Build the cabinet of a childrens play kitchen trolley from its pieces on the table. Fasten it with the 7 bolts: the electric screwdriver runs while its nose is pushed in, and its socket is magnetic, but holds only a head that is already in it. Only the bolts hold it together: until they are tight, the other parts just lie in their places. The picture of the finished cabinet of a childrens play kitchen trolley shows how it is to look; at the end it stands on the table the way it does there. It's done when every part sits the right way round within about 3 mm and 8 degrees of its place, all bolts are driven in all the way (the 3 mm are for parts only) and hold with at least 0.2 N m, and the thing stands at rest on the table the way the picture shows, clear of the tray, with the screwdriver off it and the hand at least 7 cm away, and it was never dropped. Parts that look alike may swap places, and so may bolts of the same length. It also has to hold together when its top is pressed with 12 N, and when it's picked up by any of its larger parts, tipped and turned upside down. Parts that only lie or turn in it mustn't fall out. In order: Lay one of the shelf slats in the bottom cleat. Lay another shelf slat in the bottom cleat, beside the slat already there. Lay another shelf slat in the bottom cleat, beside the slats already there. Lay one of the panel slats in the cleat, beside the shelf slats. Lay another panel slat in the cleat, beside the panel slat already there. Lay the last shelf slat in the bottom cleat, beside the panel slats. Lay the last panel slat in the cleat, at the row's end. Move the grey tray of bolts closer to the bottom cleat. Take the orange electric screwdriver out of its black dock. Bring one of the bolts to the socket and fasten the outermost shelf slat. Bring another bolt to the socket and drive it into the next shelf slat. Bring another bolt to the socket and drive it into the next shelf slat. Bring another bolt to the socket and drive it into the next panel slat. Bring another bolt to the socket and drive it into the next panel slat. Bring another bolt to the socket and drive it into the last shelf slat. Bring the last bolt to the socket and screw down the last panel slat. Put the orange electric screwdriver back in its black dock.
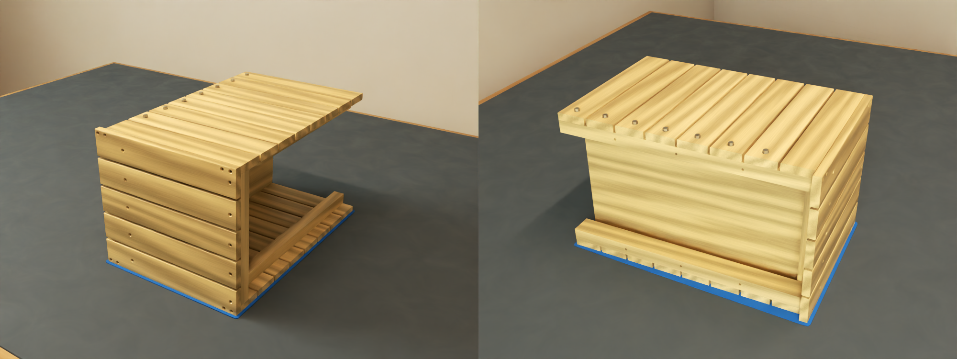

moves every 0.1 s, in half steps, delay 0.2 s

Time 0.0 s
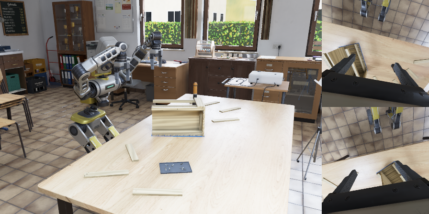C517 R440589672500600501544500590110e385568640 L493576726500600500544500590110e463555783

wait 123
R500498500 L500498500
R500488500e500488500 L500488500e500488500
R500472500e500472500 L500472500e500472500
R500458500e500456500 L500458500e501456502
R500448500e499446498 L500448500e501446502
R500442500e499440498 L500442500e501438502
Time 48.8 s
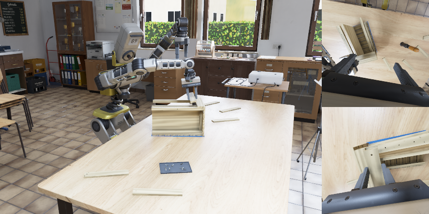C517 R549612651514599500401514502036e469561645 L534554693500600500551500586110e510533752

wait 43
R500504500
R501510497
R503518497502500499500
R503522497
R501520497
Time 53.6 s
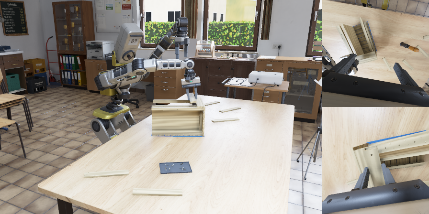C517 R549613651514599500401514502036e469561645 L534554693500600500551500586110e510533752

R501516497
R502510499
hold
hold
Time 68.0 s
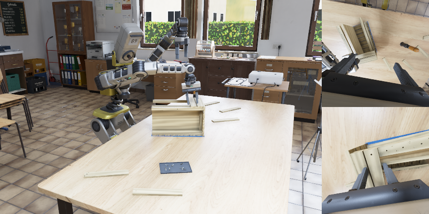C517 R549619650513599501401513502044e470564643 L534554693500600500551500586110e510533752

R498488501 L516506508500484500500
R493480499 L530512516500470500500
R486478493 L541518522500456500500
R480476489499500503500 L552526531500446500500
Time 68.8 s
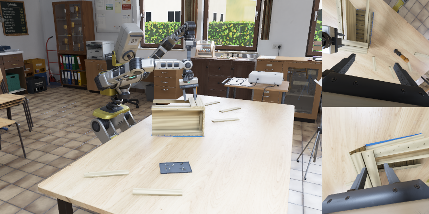C517 R544613648512599500401512502049e466559640 L548561701500600500503500600110e514535756

R446486473500500504504 L559536545500434500500
R443488472500500504497 L558540545500436500500
R443486472500500504500 L556542546500436500500
R442486474500500506500 L553544550499434498500
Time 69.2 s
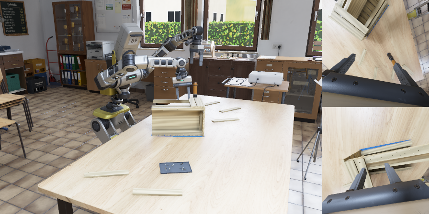C517 R533609642510599500401510502053e457554632 L561568710499600500455500589110e518537762

R441486477 L550546553500434500500
R442484474502500504500 L547546556500434500500
R443484472500500504500 L546546559500434500500e522530543
R443486472500500504500 L543548562500434500500
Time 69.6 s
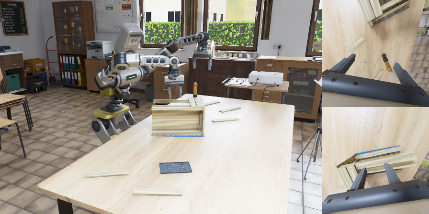C517 R520606636507600500400507502050e446550625 L573578721499600499418500557110e522541769

R444486475500500504500 L542552565500434500486e521536545
R444486473500500504500 L537552565502434499500
R444486473500500504500e451492486 L536552565502434499464e516538545
R444486473500500504500 L533552569500436500500
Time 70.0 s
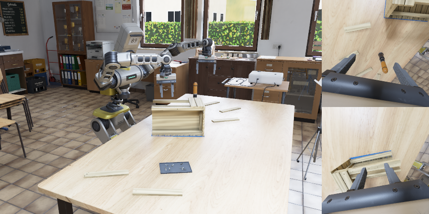C517 R508603630505600500400505502050e435548619 L582589735500600499401500511096e527548778

R442484474500500504500 L529556570500436500487e510538550
R444486475502500504500 L525554572500434500500
R450488479502500504500 L523552573500434500500
R458490483500500504500 L519550577502434499500e497534546
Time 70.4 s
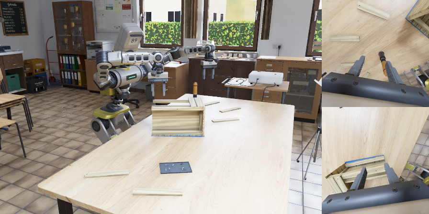C517 R495599625502600500400502502050e424547616 L589601750500600500407500463059e530556788

R466492486 L513550579502434499500e495542552
R476494488 L509550581500434500500
R481496491 L505550580500434500503
R490498496 L501548582500434500500e485540552
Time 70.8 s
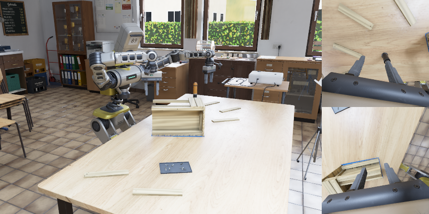C517 R487597621500600500400500502050e416548613 L592612766500600500436500423059e529563799

L497548583500434500496
L495548588500434500500
L492544590500434500500
L487542590500434500500
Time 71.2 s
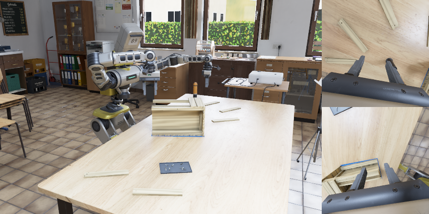C517 R485597620500600500400500502050e414549613 L592622784500600499481499402058e526572810

L485540589502436499500
L481538590502436499500
L477536592500434500500
L475534592500434500500
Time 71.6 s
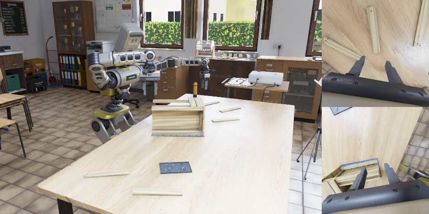C517 R485597620500600500400500502050e414549613 L589631804500600500530500405058e520578820

L473528593500436500500
L469526593500438500500
L464524591501438502500
L460520588501438502500
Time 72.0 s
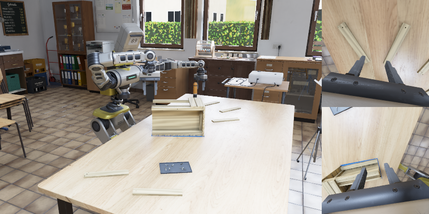C517 R485597620500600500400500502050e414549613 L584638824501600499571499430058e513585828

L458516587502440499500
L459512580502444499500
L464508569500450500500
L473504550501464502500
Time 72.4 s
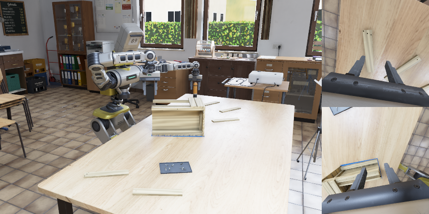C517 R485597620500600500400500502050e414549613 L575642843500600500595500469058e505592834

L479504533501478502500
L491502515500490500500
hold
L500500500
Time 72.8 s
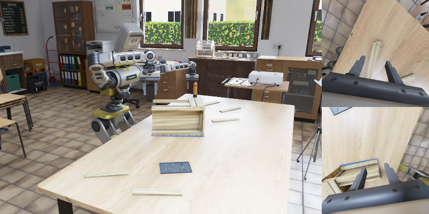C517 R485597620500600500400500502050e414549613 L570643852500600500600500493058e500595836

hold
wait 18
L500504496
L500510489
L500520478
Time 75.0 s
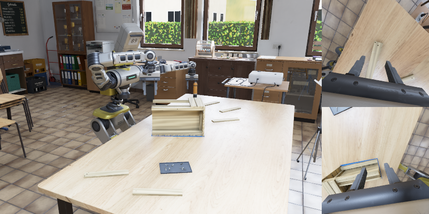C517 R485597620500600500400500502050e414549613 L570643853500600500600500493058e500595836

L500528468500502500503
L498536458
L494544448500502500493
L493548447e490514502
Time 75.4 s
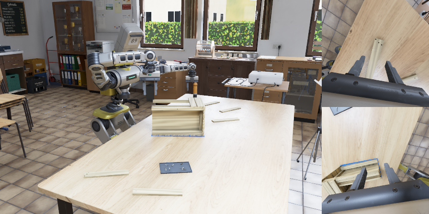C517 R485597620500600500400500502050e414549613 L570647848500600500600500492061e499596837

L496546448500502500500
L500542452
R500502500501500502500 L499542461e506486500
L499534472
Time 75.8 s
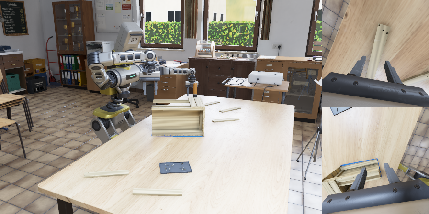C517 R485597620500600500400500502050e414548613 L569657837500600500600500491054e497598837

R500498500 L498528486
L500518494
L500512500500502500500
L500506500e504490500
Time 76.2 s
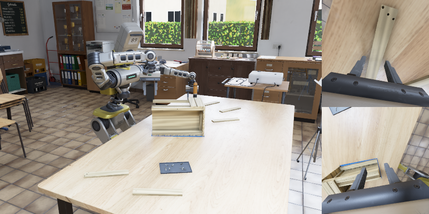C517 R485597620499600500400499502050e414548613 L568665831500600501600500491054e498596837

hold
L500500500
hold
hold
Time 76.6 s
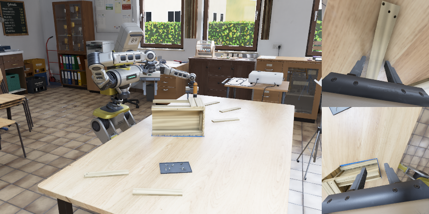C517 R485597620499600500400499502050e414549613 L568667831500600501599500490054e499595837

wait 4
L500500500500500500460
L500500500500500500460
L500500500500500500460
L500500500500500500490
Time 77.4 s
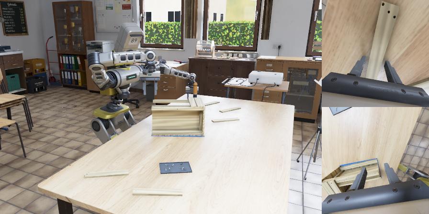C517 R485597620499600500400499502050e414549613 L568667831500600501599500490052e499595837

L500500500500500500490
L500500500500500500490
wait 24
R503500503503500497500 L500498500
R507500506507498495500 L499492498
R512500513513494490500 L500478496
R518502518520492485500 L499462492497502499500
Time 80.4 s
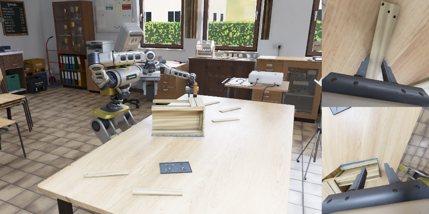C517 R485597621500600501400500502050e414549613 L568666831500600501599500490035e499595837

R522502521525490483500 L496444484495506498500
R523502523529488482500 L494430474491510495500
R526500526530488479500 L490418461489514494500
R528500527531488476500 L488412449486516493500e485512506
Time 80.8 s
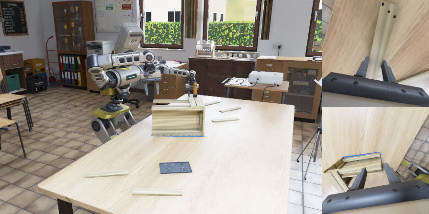C517 R489597624509599515400509497050e413552610 L568659829501600499599499488035e496595838

R528498527531488474505e492530486 L486410445486518493500
R528498527531488474500 L484410446484518493500e498508501
R529496529530490473500e492528486 L486408445484518493500
R528498527532490472500 L485408448484518493500e511500495
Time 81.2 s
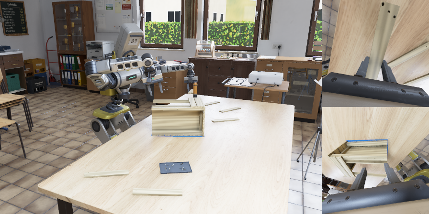C517 R495597630523590538404527492052e411559607 L565640819506599489597492477035e492597839

R527494528530490473500 L484406446484520492500
R526498526530490473500 L481410447484520493500
R528494525529492471503 L481412443484520493500
R527496524529492471500 L482414440482520492500
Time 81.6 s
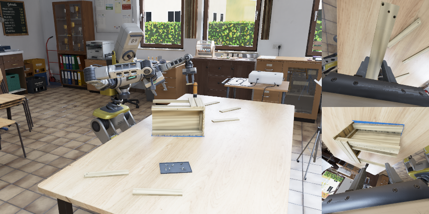C517 R501597636535573559412548493055e410567604 L562620808510597476592482465035e494597839

R526494526528494469500 L482418436482520492500
R528492525528494469500 L482426430480522493500
R527492524528494469500e508532494 L477434423477524492500
R528494525528496469500 L472442416475528491500
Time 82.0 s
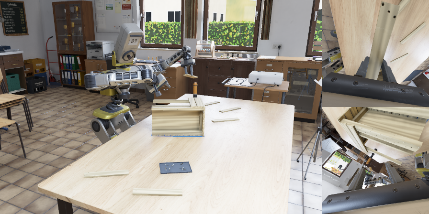C517 R507595642545549575425567501058e410575602 L558601795510592463585473455035e499594837

R524494527526498470500 L468448412472528490500
R524496527524498473500 L466454408472528490500
R524494527521498476500 L466456406473528492500
R524496527518498480500 L467458405472528494500
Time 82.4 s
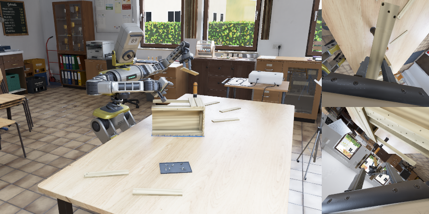C517 R513594647551522583442580514058e413582601 L552588777507584446573458445035e502590835

R521498530512498487500 L467458405470526495500
R518500529508500492500 L466456406470524495500
R516498528505500496500 L466452408472524494500
R514498523 L469452409472524496500
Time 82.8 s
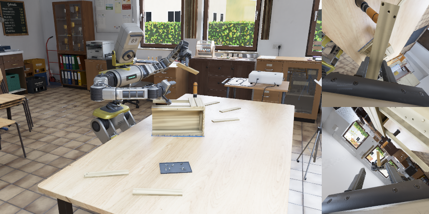C517 R518593653551503586454586524058e418589601 L544579756498570429558443442035e506587833

R512498519 L469454409471522499500e524470479
R510500513 L467454410472522501500
R506500508 L465454410472520501500
L465458410473520502500e526472470
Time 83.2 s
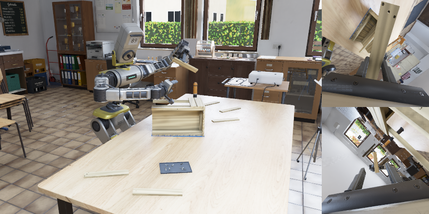C517 R521592658551501586456586526058e421590602 L537569737486555417547430446035e511582829

L466466412473518502500
L468476412473516502500
L469498413474516506500
L470520417477516507500
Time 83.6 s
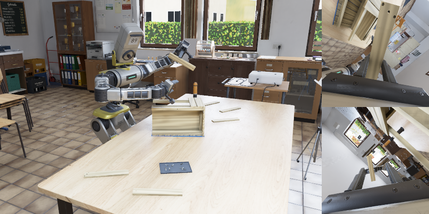C517 R522592660551501586456586526058e422590602 L529560717472537412540421454035e517575822

L471538423479514507500
L472550427481512506500
L473558429482512508500
L475564428483512507500
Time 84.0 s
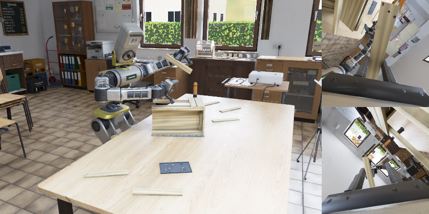C517 R522592660551501586456586526058e422590602 L522562699460521411539416463035e524575814

L476564432486510508500
L477560438486508508500e530540447
L480548452490506506500
L487532469493504505500
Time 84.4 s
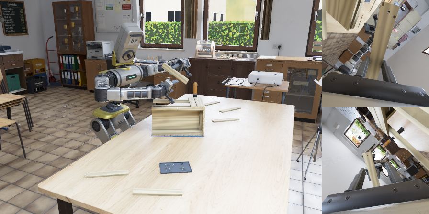C517 R522592660551501586456586526058e422590602 L517575684452507413541414470035e532582802

L493516483
hold
hold
L500500500
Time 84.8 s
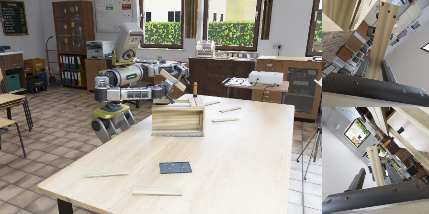C517 R522592660551501586456586526058e422590602 L513583676449500414543414474035e536588795

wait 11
R501500502499500498503
R505500507
R508500514500500500495
R513500521
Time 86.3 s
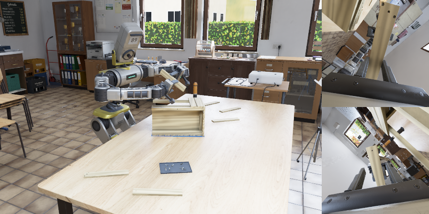C517 R522592660551501586456586526061e422590602 L513583676449500414543414474035e536588795

R517500525
R520500527
R517500525
R513500521
